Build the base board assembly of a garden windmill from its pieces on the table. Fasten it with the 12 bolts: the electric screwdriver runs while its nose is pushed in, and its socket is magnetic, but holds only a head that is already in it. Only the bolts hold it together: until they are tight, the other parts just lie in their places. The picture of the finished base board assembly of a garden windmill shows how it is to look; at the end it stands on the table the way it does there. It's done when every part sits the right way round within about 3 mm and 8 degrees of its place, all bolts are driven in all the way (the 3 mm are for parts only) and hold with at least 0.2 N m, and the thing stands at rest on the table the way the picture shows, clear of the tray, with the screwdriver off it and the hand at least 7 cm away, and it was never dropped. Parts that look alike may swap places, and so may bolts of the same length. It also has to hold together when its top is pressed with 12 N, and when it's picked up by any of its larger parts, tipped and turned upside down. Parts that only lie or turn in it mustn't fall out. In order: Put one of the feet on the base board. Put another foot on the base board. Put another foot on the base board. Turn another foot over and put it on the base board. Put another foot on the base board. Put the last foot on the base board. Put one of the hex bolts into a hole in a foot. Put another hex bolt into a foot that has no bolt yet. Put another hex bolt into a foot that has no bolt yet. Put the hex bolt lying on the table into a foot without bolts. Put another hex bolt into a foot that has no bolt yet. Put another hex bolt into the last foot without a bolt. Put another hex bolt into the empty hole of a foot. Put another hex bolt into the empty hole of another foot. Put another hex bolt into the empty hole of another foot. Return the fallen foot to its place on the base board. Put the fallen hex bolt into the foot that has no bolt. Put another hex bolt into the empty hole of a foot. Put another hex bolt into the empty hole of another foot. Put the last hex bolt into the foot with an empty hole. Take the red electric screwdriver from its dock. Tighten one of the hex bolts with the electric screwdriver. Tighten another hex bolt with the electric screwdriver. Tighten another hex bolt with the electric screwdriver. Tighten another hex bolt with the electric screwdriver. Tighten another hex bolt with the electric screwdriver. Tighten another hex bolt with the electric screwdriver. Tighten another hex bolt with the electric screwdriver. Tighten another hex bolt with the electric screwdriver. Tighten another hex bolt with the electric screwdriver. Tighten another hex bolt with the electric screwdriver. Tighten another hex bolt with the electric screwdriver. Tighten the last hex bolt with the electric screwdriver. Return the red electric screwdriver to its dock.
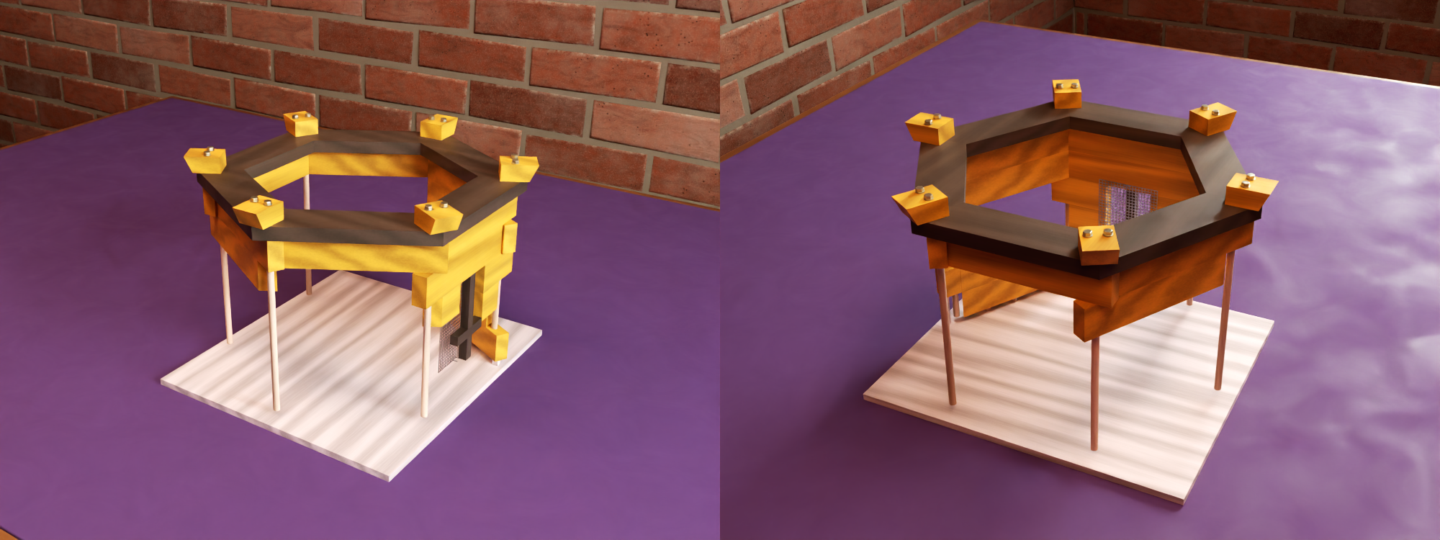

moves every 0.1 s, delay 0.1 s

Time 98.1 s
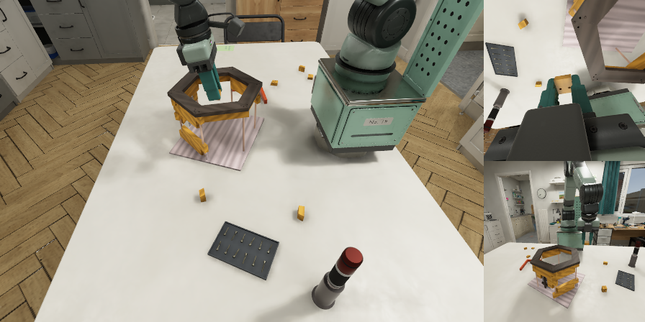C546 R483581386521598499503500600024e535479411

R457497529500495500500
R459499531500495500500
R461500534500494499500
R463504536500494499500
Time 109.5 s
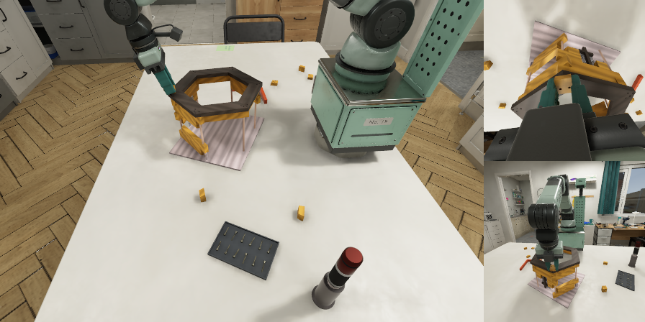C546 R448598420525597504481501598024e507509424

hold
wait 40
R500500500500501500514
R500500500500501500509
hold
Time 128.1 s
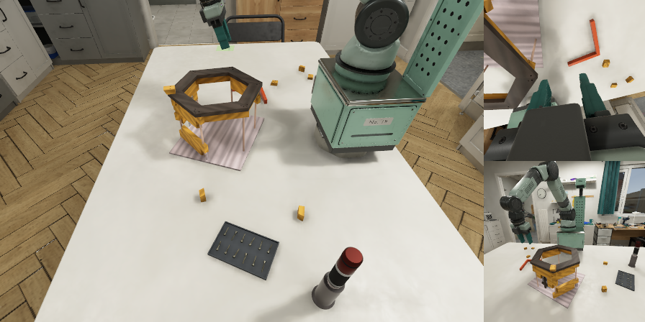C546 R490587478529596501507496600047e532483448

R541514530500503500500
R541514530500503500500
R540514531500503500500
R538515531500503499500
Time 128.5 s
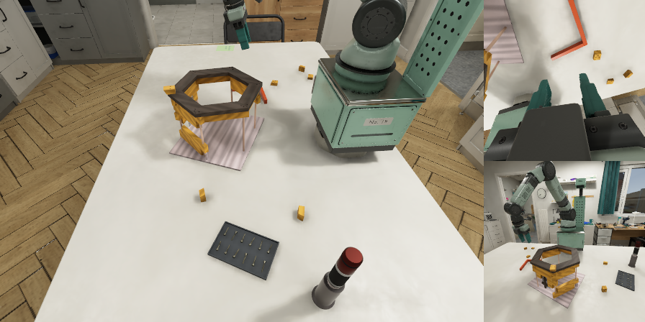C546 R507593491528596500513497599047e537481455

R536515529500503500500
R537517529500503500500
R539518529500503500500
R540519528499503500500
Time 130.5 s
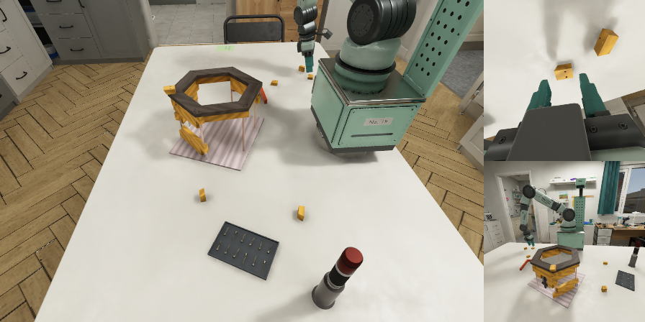C546 R580636531525597494526500597047e561504501

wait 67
R501504499
R503510499
R505515498500501500500
R505518498
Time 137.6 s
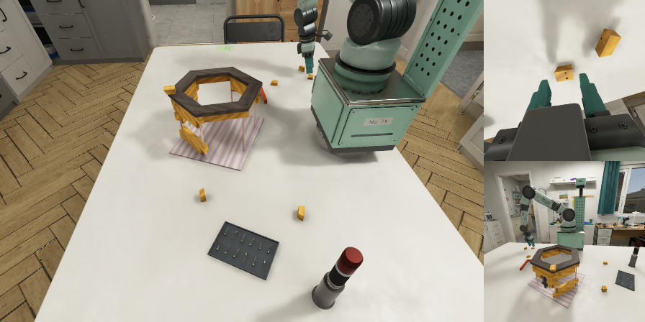C546 R580638530525597494526500597047e561506502

R504517498
R503513499
R502508499
hold
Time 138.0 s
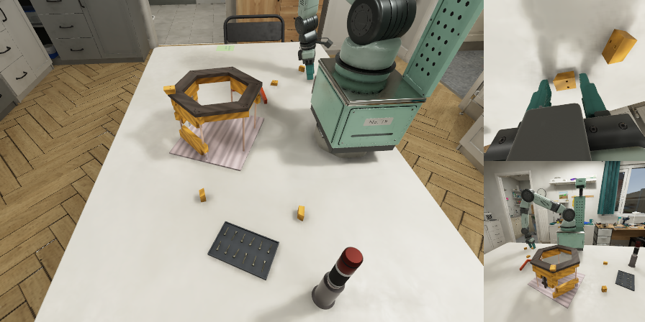C546 R582645529525597494527499596047e561512505

hold
R500499501500500500460
R500500501500500500460
R500500500500500500460
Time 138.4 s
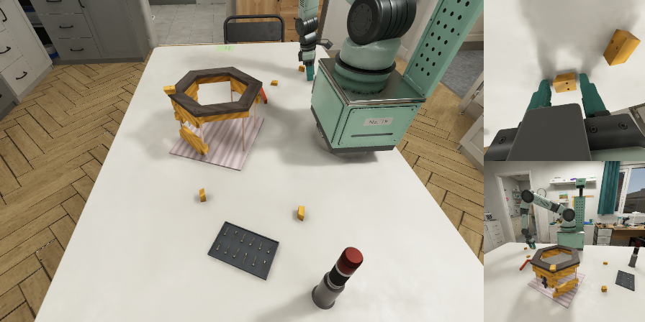C546 R582645530525597494527499596047e561512505

R500500499500500500460
R500500500500500500490
R500500500500500500490
R500500500500500500490
hold
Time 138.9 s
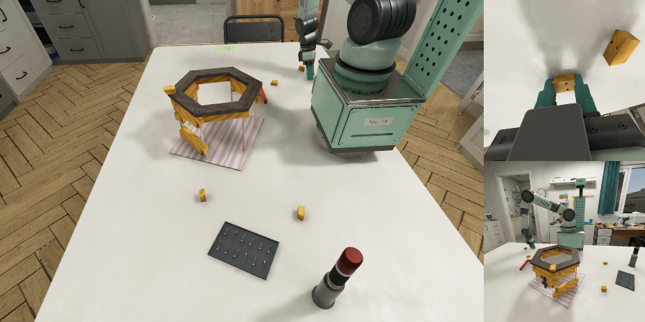C546 R582646529525597494527499596031e561512505

hold
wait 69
R500496500
R501490500
R498483499500502501500
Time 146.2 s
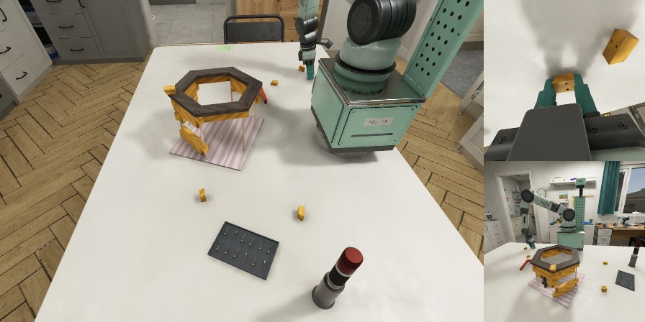C546 R582644529525597494527499596031e561512505

R492478498500506501500
R486475496501511501500
R480474493502515502500
R475475491502517502500
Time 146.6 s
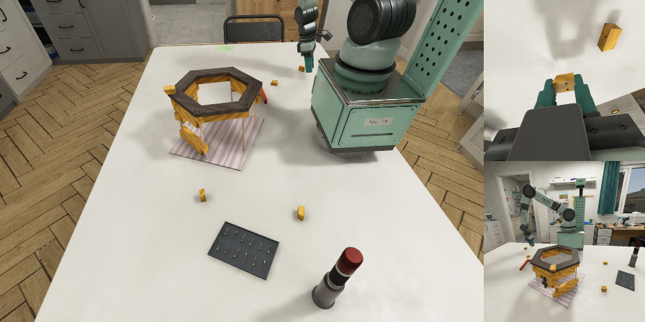C546 R578634528522597493538498592031e561504501

R472477488501518502500
R470478485501519502500
R468478483501518501500
R466478480501518501500
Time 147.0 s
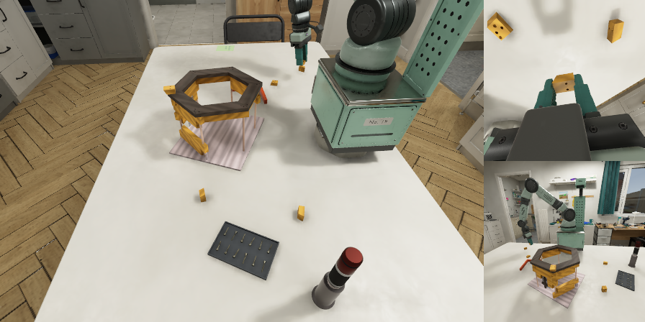C546 R565624523517598490562497578031e558495493

R465480478501518501500
R465482477501518500500
R465482476501518500500
R465482475501518500500
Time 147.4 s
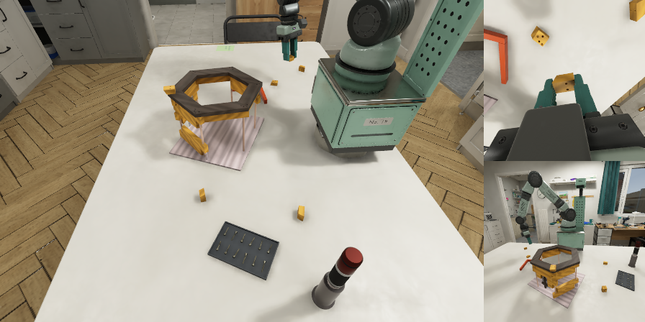C546 R550615513513598487581497558031e551488481

R464483474501518500500
R464483474501518500500
R465482476501518499500
R463482476501518499500
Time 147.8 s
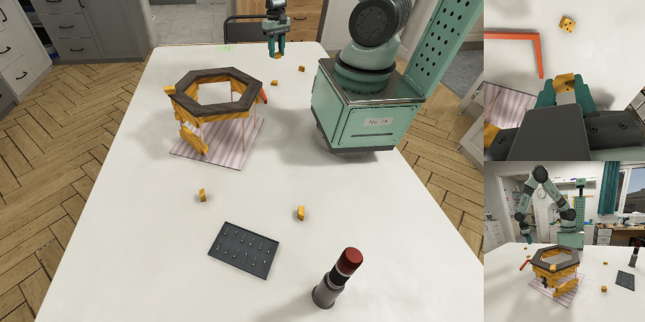C546 R534607502510599486594495533031e545482469

R462483476501518500500
R461484477501518500500
R459485477501518500500
R457486478501517501500
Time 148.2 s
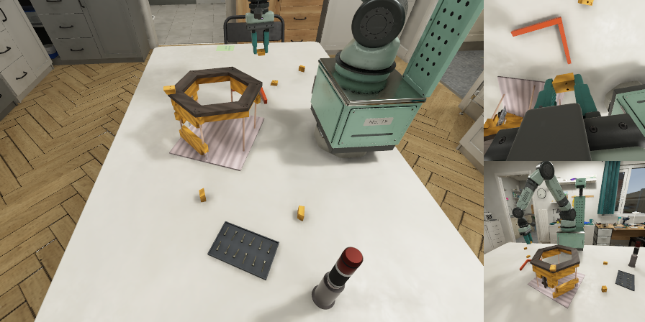C546 R516600491507599485600494506031e541479457

R454485477501518501500
R453486478500518501500
R453488477500517501500
R456490476500517502500
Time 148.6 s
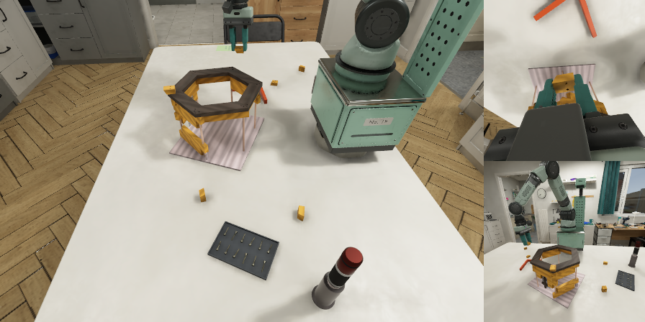C546 R496594482502599485598495479031e536479448

R457490474500517502500
R457491472500517502500
R458493470499517503500
R460495468498518504500
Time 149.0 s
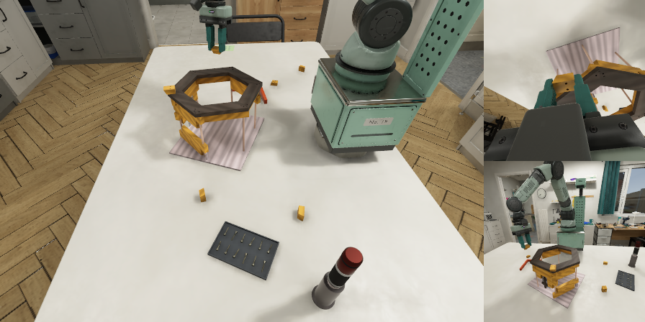C546 R477589470495599486589498454031e531481439

R464497469498518504500
R469500472497517504500
R475503475497516504500
R482507480497513503500
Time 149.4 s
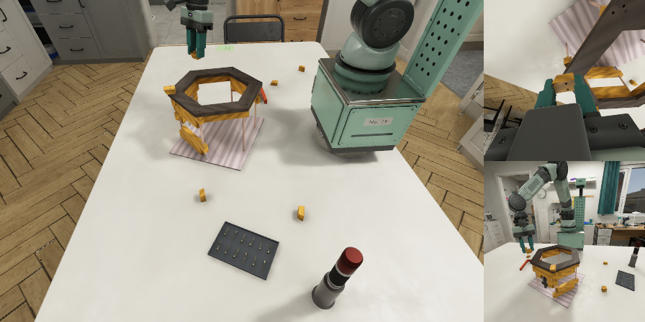C546 R461589457486598484574500432031e527484432

R489512487497508502500
R494515493498505502500
R497514497
R500510500
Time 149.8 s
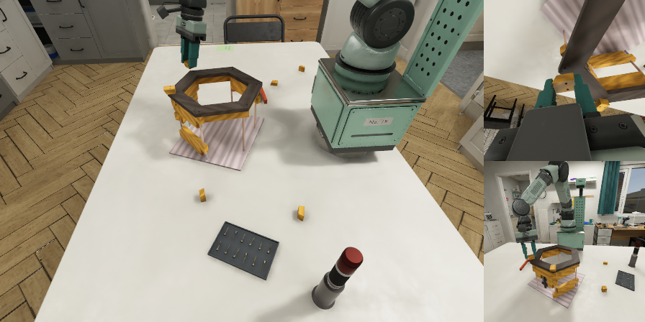C546 R457594452481597483565500424031e524486430

hold
hold
hold
hold
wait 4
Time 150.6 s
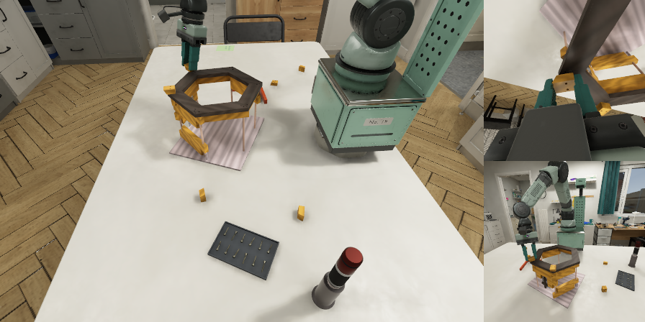C546 R457596452481597483565500424031e523487430

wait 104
R500502500
R500503500500500499500
R501503500
R501503500
R500503501
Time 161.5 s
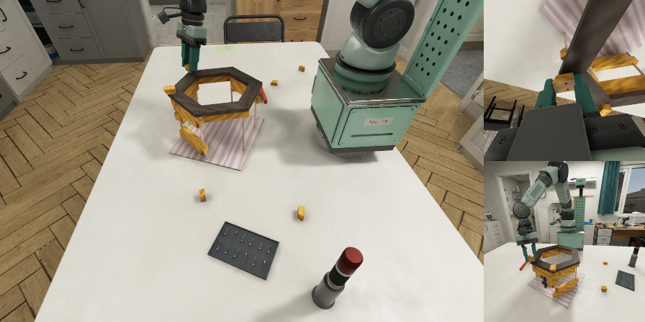C546 R457597452481597483565500424031e523488430

R500502501
R500502501
R500502500
R500502500
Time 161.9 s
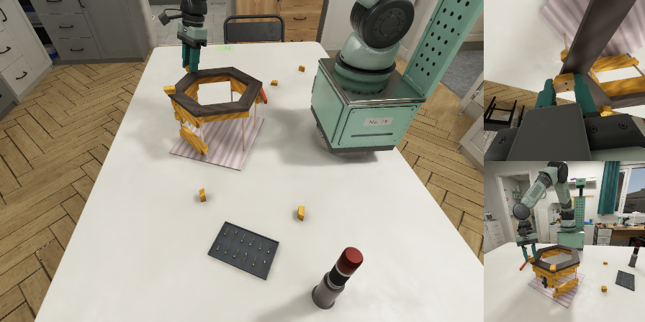C546 R457598452482597483565499424031e522488431

hold
hold
hold
hold
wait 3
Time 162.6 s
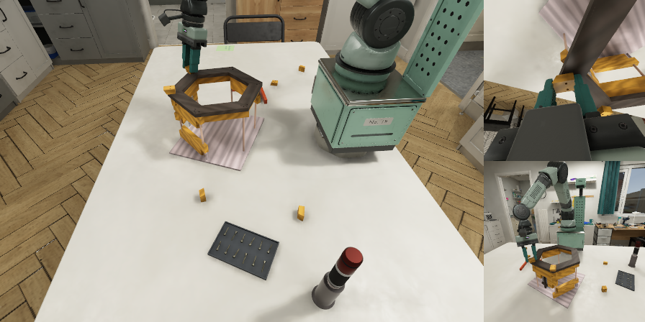C546 R457598452481597483565499424031e522488431

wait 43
R500501501500500500515
R500501501500500500510
hold
hold
hold
